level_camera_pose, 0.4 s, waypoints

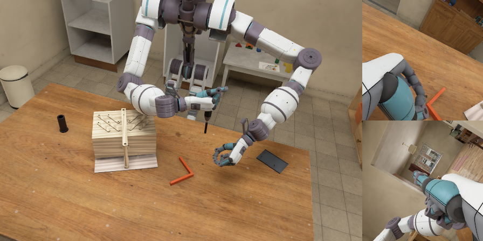R 229 695 1015, 69 -10 71, 71 -5 -70, 0, tips 85 117 99, 32 46 77, 7 44 71. L 243 1021 916, -82 55 18, 7 -23 97, 0, tips 24 -50 132, 28 -65 135, 9 -54 82. Base. Camera 1150, 6 65 75, 100 -8 0
R557674504569490571571495430000t500500500i500500500m500500500 L561755479418555518507477597000t500500500i500500500m500500500 B500500500

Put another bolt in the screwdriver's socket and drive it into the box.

R566673501567492574574496433000t499501500i501502497m500503497 L555749480410537521513477596000t500498499i500501499
